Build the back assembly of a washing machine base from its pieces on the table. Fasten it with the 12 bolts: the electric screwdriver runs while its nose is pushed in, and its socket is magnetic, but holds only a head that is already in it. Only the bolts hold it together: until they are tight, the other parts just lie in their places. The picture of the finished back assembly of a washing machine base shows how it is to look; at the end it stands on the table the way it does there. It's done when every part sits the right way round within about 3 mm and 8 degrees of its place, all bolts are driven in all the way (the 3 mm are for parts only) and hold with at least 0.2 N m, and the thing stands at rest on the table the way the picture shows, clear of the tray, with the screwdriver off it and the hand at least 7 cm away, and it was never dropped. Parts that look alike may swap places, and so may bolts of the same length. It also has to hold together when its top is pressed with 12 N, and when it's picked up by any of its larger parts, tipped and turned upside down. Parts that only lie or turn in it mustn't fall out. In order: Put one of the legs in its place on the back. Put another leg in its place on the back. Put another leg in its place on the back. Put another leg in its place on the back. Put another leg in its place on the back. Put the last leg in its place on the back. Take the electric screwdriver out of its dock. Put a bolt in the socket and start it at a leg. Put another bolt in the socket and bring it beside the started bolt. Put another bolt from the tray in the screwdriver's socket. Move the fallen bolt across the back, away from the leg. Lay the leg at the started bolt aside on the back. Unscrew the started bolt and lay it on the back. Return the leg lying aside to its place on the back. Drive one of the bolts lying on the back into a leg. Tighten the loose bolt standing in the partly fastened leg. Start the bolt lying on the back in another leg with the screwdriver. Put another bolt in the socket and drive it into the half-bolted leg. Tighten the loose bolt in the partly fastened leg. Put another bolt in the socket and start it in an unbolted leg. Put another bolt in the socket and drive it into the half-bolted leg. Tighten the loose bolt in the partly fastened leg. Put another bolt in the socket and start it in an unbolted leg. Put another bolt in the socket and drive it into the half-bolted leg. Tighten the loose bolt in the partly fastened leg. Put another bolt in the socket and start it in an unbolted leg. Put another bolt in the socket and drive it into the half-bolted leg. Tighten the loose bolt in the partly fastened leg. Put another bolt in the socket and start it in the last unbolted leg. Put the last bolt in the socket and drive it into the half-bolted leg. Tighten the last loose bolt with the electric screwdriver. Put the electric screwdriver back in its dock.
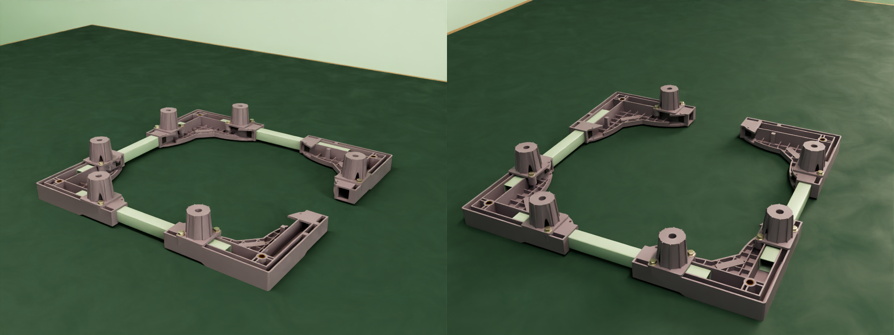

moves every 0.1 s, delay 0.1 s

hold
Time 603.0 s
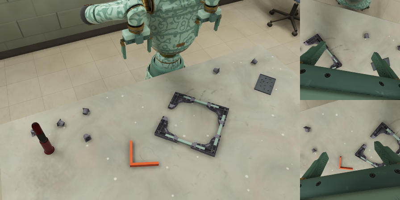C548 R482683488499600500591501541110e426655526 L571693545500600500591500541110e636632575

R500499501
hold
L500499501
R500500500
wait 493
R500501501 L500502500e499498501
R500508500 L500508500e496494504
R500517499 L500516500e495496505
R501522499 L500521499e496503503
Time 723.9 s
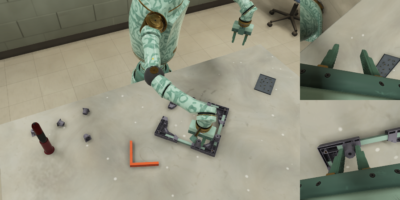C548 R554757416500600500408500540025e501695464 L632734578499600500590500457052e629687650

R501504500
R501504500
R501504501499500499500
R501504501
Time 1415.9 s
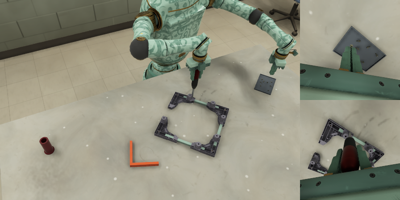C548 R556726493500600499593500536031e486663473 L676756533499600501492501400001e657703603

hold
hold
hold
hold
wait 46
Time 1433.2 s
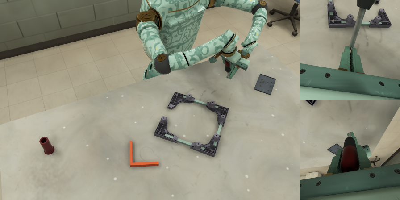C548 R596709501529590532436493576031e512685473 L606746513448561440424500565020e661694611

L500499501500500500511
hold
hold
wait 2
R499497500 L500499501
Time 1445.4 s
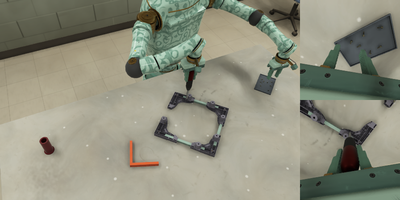C548 R547725490500600501407501464031e480689472 L678760531500600500406500467046e656703599

hold
hold
hold
hold
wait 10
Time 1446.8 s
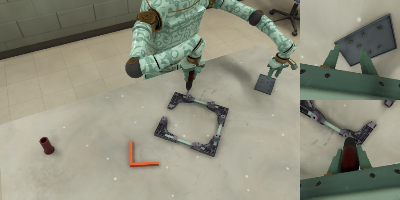C548 R547725490500600501407501464031e480689472 L678760531500600500406500467046e656703599

hold
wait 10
R501498500
R501498501
R500498502
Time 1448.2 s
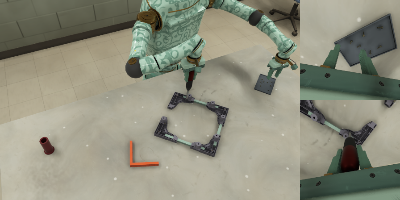C548 R547725490500600501407501464031e480689472 L678760531500600500406500467046e656703599

hold
R498498501
R498499500
R499499499
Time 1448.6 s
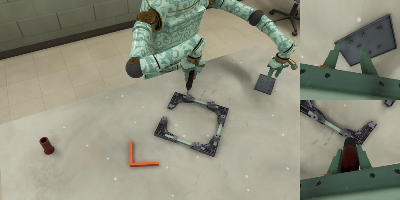C548 R547724490500600501407501464031e480689472 L678760531500600500406500467046e656703599

hold
R501499500
R501499501
hold
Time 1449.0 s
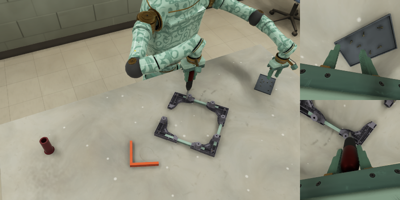C548 R547725490500600501407501464031e480689472 L678760531500600500406500467046e656703599

R499499501
hold
hold
hold
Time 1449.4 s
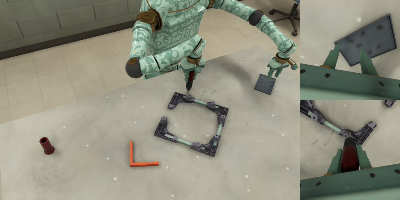C548 R547725490500600501407501464031e480689472 L678760531500600500406500467046e656703599

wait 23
R499499501
R499499502
R498498502
R498498502
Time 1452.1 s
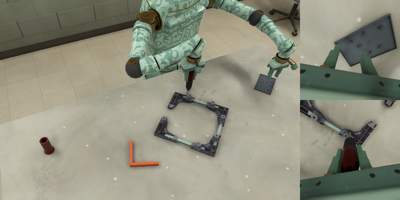C548 R547725490500600501407501464031e480689472 L678760531500600500406500467046e656703599

R499499502
R500499502
hold
hold
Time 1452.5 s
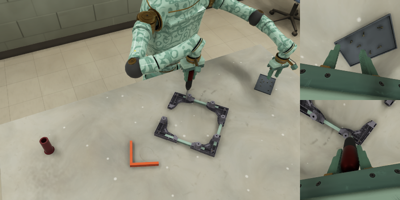C548 R547725491500600501407501464031e480689472 L678760531500600500406500467046e656703599

R499498501
hold
hold
hold
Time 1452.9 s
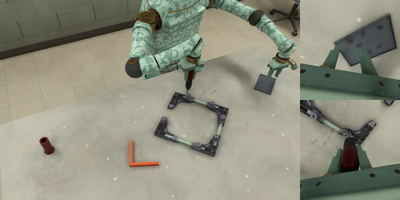C548 R547725491500600501407501464031e480689472 L678760531500600500406500467046e656703599

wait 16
R499499500
R499499499
hold
R500499501
